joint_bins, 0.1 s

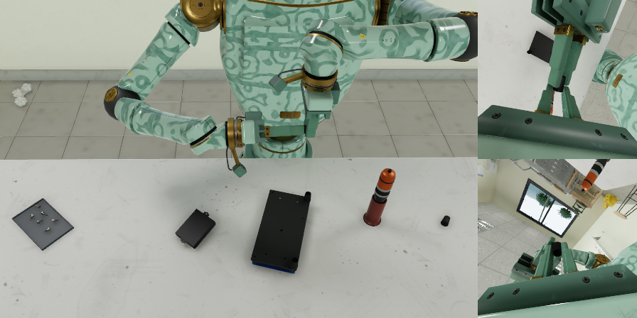R joints 46 45 -48 117 146 -41 75, 417 -24 1101, 1 100 8, -71 6 -71, 17. L joints 116 14 -90 98 145 -111 31, 416 1 1109, 0 -1 -100, -100 0 0, 18. Torso joints 321. Base. Camera 1143 -168 1772, -69 2 -72, 1 100 1

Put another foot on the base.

128 128 128 128 128 128 128 0 128 128 128 128 128 128 128 105 128 128 128 128
